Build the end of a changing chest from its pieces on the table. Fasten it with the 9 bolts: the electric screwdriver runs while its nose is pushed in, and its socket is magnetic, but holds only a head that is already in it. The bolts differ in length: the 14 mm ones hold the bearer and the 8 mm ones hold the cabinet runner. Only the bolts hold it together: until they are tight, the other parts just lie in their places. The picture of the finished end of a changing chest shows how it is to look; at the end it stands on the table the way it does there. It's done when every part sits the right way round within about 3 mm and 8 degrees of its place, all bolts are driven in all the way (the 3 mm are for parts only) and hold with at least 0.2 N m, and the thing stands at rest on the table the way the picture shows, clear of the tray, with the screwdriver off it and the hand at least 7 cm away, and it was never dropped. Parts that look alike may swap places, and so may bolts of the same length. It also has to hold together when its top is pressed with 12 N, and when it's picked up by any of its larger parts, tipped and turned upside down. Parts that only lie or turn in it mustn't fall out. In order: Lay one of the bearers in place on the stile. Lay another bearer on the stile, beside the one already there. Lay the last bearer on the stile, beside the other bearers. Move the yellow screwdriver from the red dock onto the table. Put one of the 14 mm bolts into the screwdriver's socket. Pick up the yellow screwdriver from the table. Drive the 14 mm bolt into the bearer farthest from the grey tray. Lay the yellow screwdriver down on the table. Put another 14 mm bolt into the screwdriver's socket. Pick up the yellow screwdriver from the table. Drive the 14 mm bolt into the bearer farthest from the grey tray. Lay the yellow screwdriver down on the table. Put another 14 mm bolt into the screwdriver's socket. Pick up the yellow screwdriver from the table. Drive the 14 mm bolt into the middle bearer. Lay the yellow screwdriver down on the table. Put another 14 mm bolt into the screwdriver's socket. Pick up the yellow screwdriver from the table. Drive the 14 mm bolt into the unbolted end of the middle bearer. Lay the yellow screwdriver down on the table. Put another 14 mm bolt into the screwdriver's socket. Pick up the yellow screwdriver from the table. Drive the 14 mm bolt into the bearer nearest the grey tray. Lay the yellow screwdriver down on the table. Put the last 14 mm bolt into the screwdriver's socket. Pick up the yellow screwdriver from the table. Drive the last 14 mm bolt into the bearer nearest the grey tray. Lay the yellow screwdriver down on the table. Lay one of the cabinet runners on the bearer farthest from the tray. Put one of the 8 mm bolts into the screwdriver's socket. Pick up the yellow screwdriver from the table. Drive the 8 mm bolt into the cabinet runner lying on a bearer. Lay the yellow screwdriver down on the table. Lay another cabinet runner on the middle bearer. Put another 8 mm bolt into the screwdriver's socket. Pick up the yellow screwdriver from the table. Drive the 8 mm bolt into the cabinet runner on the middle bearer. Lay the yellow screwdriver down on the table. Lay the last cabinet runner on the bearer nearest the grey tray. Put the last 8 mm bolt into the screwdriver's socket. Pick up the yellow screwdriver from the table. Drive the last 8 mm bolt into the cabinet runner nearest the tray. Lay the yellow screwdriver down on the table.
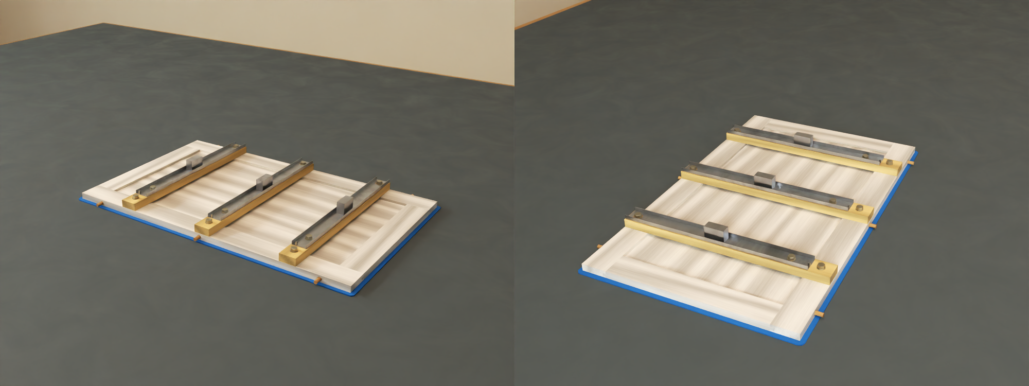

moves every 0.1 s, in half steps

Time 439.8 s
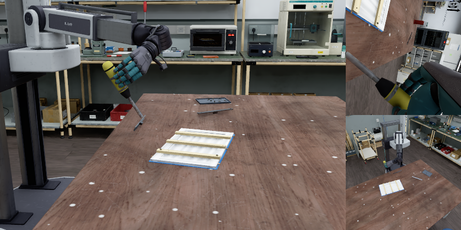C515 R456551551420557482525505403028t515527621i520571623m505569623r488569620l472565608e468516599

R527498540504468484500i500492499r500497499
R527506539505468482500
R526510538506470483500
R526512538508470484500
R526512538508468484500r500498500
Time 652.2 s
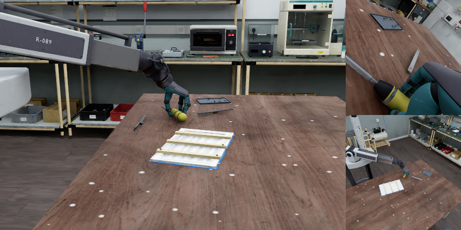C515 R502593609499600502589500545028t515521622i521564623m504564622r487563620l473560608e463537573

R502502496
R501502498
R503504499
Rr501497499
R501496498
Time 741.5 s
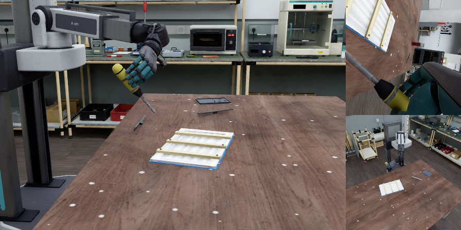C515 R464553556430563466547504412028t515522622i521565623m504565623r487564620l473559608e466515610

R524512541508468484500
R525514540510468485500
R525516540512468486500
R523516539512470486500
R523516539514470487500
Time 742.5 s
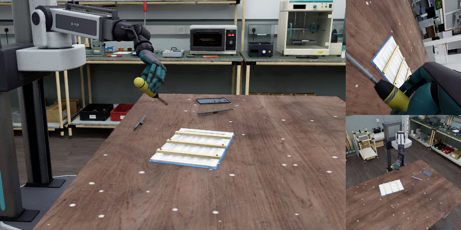C515 R477562575471584454587503450028t515522622i521566623m504565624r488564620l473559608e447514624

R524518537518468491500i500485497r501496499
R525520535518468491500
R525520535519468494500t500528491
R525520535519468494500r500496499
R525520535519468494500i499487497
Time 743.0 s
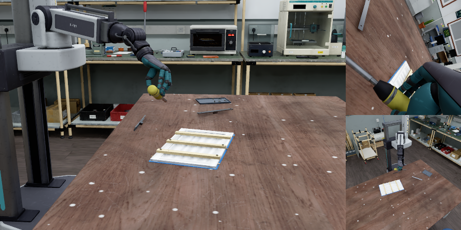C515 R485568586491592463598502481028t514521623i522565623m505565623r488565620l473559608e443516623

R526522533520470497500t501529490
R526522533519470498500
R527520534519468498500t502529490
R527520534521468499500
R527522534521468499500
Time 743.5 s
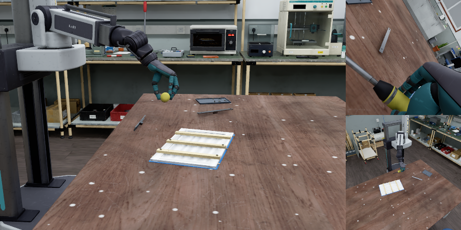C515 R491573595500597475600502507028t514521622i522565623m505565623r488565620l473559608e445519618

R527526534520468501500
R527530534521468504500
R528536532521468504500t503529490
R528544532521468504500
R525548531518472505500
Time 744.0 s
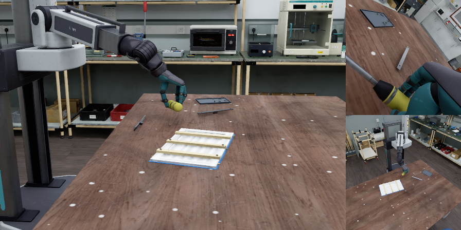C515 R499584606502600494592501538028t515521623i522565623m505565623r488564620l473559608e454527611

R519546523513478505500
R512536515508486502500
R506524505504494502500
R502512501502498501500
R502504501t503529490
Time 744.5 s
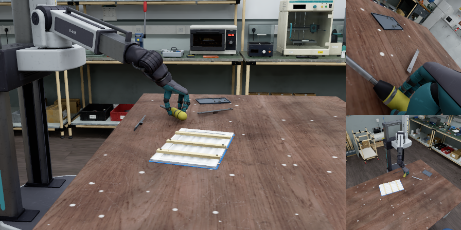C515 R501591609500600499589500546028t515521623i522565623m505565623r488564620l473559608e459535608

hold
hold
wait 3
Rt503529490
hold
hold
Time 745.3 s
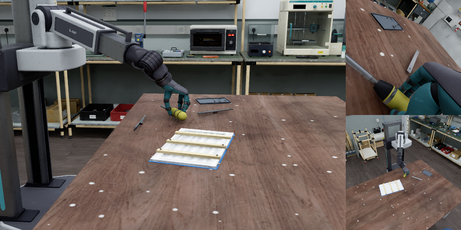C515 R501591609500600499589500546028t516521623i522565623m505565623r488564620l473559608e460535608

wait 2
Ri498487497
hold
Rt503529490
hold
R500500500
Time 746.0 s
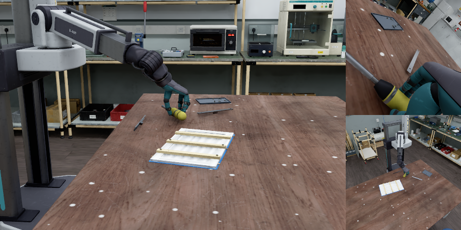C515 R501591609500600499589500546028t516521623i520565623m504564623r488563620l473559608e460535608

hold
R502502501
R502504501502502501500
R502506501
R502504501t502529490
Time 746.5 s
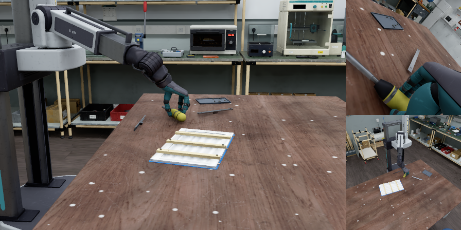C515 R501593609500600500589500545028t516521623i520565623m504564623r488563620l473559608e460536608

R502502501502500501500
R503502499
R501504498
hold
R500498500
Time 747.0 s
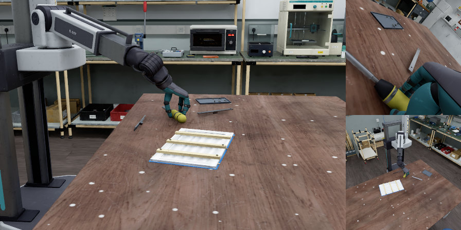C515 R501594609500600501589500545028t516522622i520565623m504564623r488563620l473559608e460537608

Ri500486497
Rt501529490
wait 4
R502500501t501521494i500491498m500494498r500498499
Rt500506499i500497500m500498500r500499500
R500500500t500499500i500501500m500501500r500501500
Rl500501500
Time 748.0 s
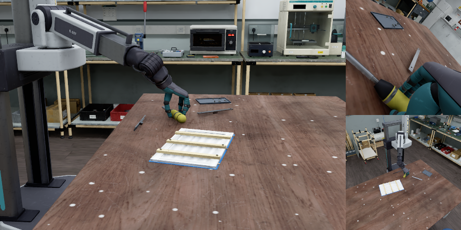C515 R501594609500600501589500545031t516520623i521566623m504565624r488564620l473559608e460537608

Ri500501500m500501500r500501500l500502500
Rt500499500i500501500m500501500r500501500
Rt500497500i500503500m500504500r500504500l500503500
Rt500495499i500509499m500510499r500509500l500508500
Rt499497499i500510499r500510500l500510500
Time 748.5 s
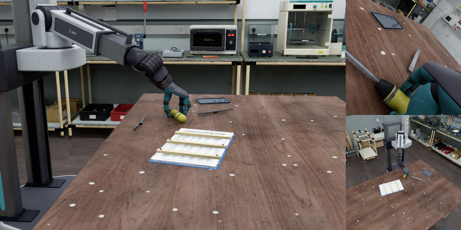C515 R501594609500600501589500545041t516516622i521572623m504572623r488570620l473565608e460537608

Rt499501499i500506499m500505499l501509500
Rt499502500i500502500m500502500r500504499l500511499
Rt500498500i500503500m500504500r500506499l499511498
Rt500494500i500506500m500508500r500508500l499511498
Rt500495500i500506500r500507500l499508498
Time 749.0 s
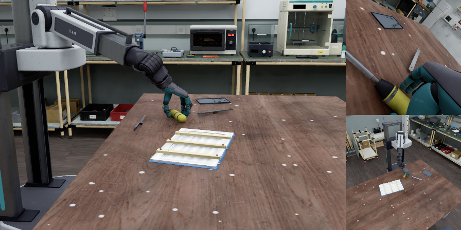C515 R501594609500600501589500545052t515514622i521580623m504581623r488581619l473582606e460537608

hold
Rm500501500
Rl500500501
R502494501l500498501
R502488501l500499500
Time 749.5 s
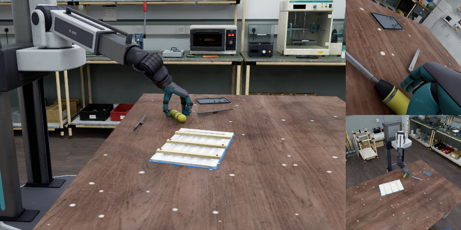C515 R501593609500600501589500545056t515512622i521583623m504583623r487584619l472584606e460537608

R502478501500502500500l500501500
R502470501
R502464501499504502500l500501500
R503466499499506502500
R503474499500506500500
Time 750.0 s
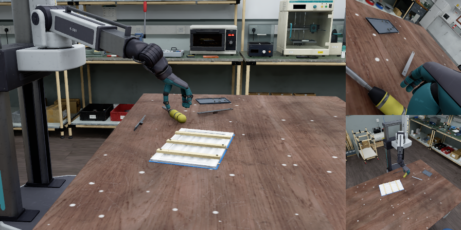C515 R501585609499600500591501542056t515512622i521583623m504583623r488584619l472585606e460530609

R500482500500504500500
hold
hold
hold
R503500499
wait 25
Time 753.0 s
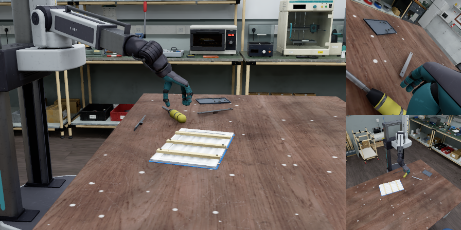C515 R501583609499600500591500541056t515512622i521583623m504583623r488584619l472585606e459528610

R502496501
R502488501
R500478500
R500474500
R500476500
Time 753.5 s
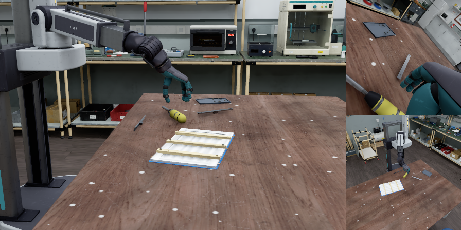C515 R501579609499600500591500541056t515512622i521583623m504583623r488584619l472585606e459524610

R500482500
hold
R502498501
hold
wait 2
B500502500
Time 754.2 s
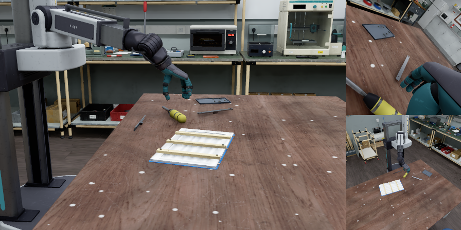C515 R501576609499600500591500541056t515512622i521583623m504583623r487584619l472585606e459522610

B503510500
B508524500
B512536500
B513540500
B510534500
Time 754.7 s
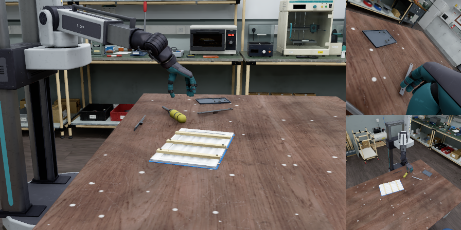C515 R507576623499600500591501541056t515512622i521583623m504583623r488584619l472585606e464522623

B506520500
hold
hold
hold
hold
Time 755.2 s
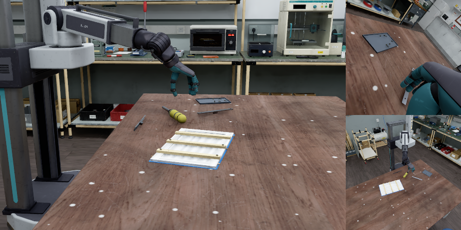C515 R509576627499600500591500541056t515512622i521583623m504583623r488584619l472585606e466522628

R502500501
hold
hold
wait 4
Rt500499500i500502500m500498500
Rt500493501i499508499m500488498r500492499l500497501
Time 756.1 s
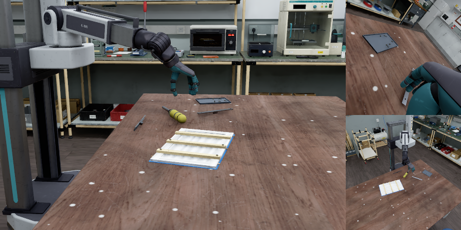C515 R509576627499600500591500541056t515512622i521583623m504583623r488584619l472585606e466522628

Rt500485501i497515497m500473489r500475493l502481501
Rt500481500i495517496m501461474r502459478l505464492
Rt500484499i496513496m502468472r503458464l508455474
Ri497507498m502481479r503473471l508466465
Rm501493490l504484474
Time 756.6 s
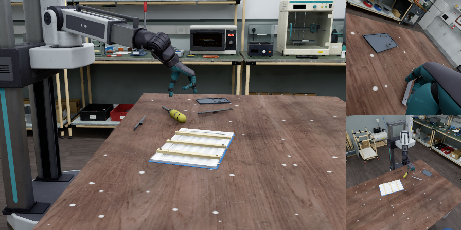C515 R509576627499600500591500541065t515491622i516603619m506540595r490535588l479538586e466522628

Rm500496493l502495489
Rm500498494r501499497l502499498
Rr501498494l501499497
Rr501499497l501499498
R504500502500502500500t500504500i500497501r500499496l500500497
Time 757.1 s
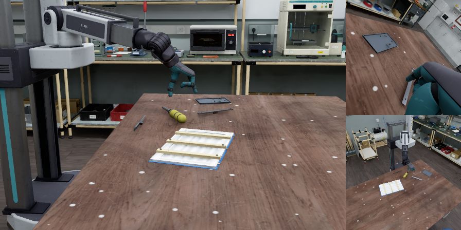C515 R509576627499600500591500541065t515490622i515603618m506537587r491532580l482532572e466522628

R505500507500508500500t500507500i500494502
R510502516500516500500t500510500i500491502
R514504525497524501500t500511500i500490503
R519504532497530501500t500510496i500491499
R520504535497534501500t500512488i500491494
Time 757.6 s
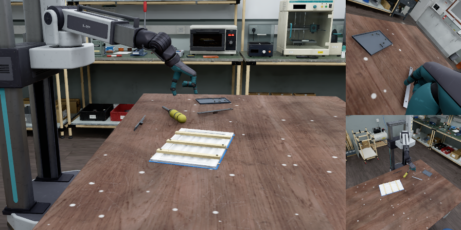C515 R511577631499600500596501528048t515502622i515593621m506537587r491532579l482532570e466522636

R520504535497536501500t500510487i500491489
R520504535499536502500t501509489i501490485
R520504535499536502500t501508493i501490489
R520504535497536501500t501509495i501490494
R522504536497536501500t501510496i501490498
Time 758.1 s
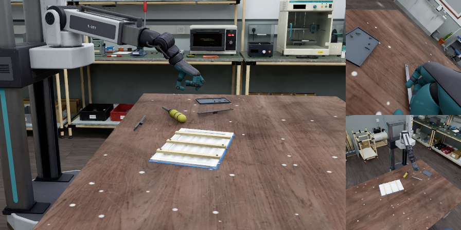C515 R516578640497600499600503495025t516517607i516578606m506537587r491532579l482532570e469523652

R522504536499536502500t501511498i501490499
R521504533499536502500t501511499i501490499
R521504533499536502500t500505500i500499499
R520504535499536502500t500499499i500498499m500499498r500499498l501500499
R520504535498534504500t500501498i501496498m500498496r500499496l501499496
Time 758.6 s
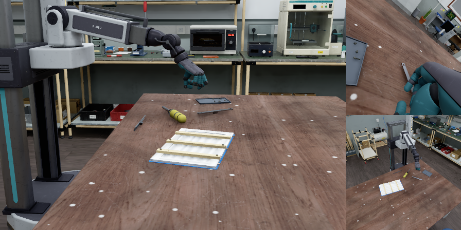C515 R521579650495600499593504462006t517531604i518567605m506537587r491532579l482532570e474523667

R520504535498534504500t501502498i501494498m500498496l502499496
R521504533499536502500t501505499i501494498m500498496r500499496l502499496
R521504533499536502500t501505499i501495498m500498496r500499496l502500496
R524504532499536502500t500505499i500495499m500499496r500499496l501499496
R523504534499536502500t500504499i500496499m500499496r500499496l501499496
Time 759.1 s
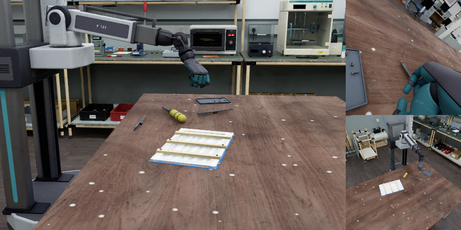C515 R527580660493600500573505432000t518535602i519559602m506533580r492530573l484531563e484524681

R521504533501536503500t500504500i500496500m501499496r500499496l500499496
R521504533501536503500t499497503i499504503m500501503r500502505l499501504
R521506533501536503500m500502505r500502505l499501505
R520506535501536503500i499505502
R521504533501534503500m500501503r500501503l499501507
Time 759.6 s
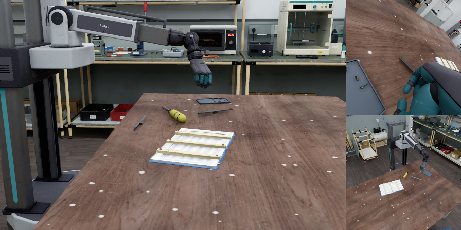C515 R532581669492600504546507411000t517534604i518561604m507534582r492531576l483531565e496525692

R521504533501534503500m500501503
R521504533503536504500m500501503
R521504533503536504500m500501503
R521504533501536503500m500501503
R521506533501534503500
